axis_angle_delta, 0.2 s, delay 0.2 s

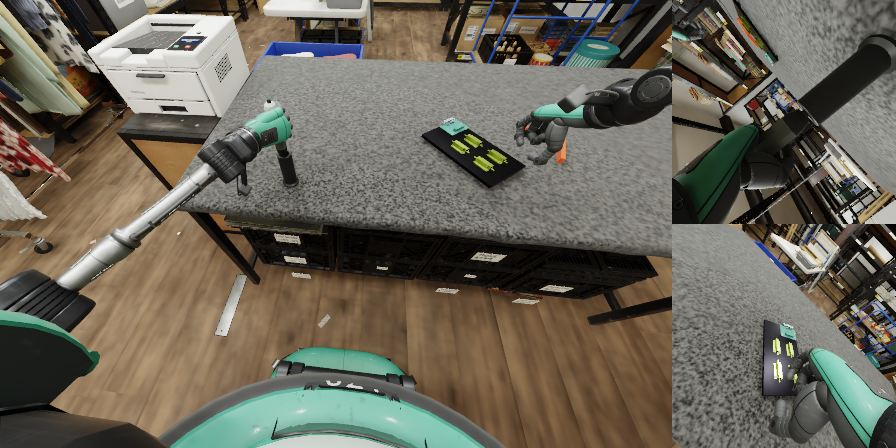R 589 -354 163, 0 0 -100, 98 17 -1, 17, tips 17 25 107, 17 69 108, 7 44 74, -10 40 66, -22 39 60. L 665 227 180, 94 33 -5, -33 94 10, 0, tips 34 -64 103, 21 -40 66, 5 -39 66, -10 -35 61, -22 -33 58. Base. Camera 137 8 509, 55 7 -83, 10 -99 -1

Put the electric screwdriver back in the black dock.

right position: 0.0 0.0 0.0; gripper: 1.7; thumb: 0.0 0.0 0.0; index: 0.0 0.0 0.0; middle: 0.0 0.0 0.0; ring: 0.0 0.0 0.0; little: 0.0 0.0 0.0
left position: 0.0 0.0 -1.0; rotation: -0.37 0.93 -0.01 0.3; thumb: 0.0 -0.1 -0.1; index: 0.0 -0.8 -0.8; middle: 0.0 -0.7 -0.7; ring: -0.1 -0.7 -0.7; little: 0.0 -0.8 -1.0
base: 0.0 0.0 0.0
